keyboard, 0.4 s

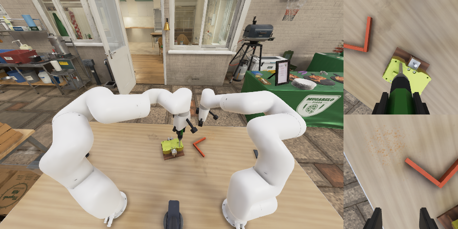R 236 648 649, 1 100 0, -40 0 -92, 50. L 56 546 473, 0 100 2, -74 1 -68, 32. Camera 816, 0 66 75, 100 0 0

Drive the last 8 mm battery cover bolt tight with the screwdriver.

L> a1 f6 s1 x10
